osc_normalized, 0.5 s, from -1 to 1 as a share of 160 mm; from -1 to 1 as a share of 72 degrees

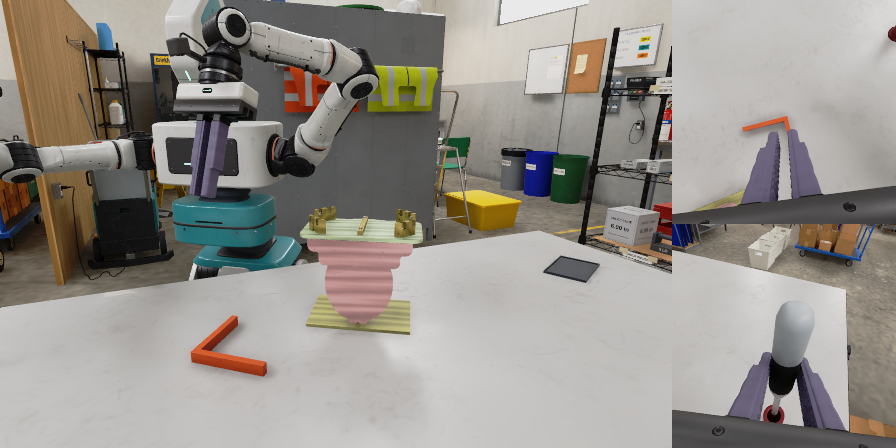R 746 -164 243, 58 59 -56, 71 -71 -1, 32. L 547 238 280, 33 -6 -94, -17 -98 0, 12. Base. Camera 1144 597 409, -94 -22 -27, -23 97 0

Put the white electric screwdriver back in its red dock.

[-0.008, -0.004, -0.084, 0.000, 0.000, 0.000, 1.00, 0.000, 0.000, 0.000, 0.000, 0.000, 0.000, 0.82, 0.000, 0.000, 0.000]
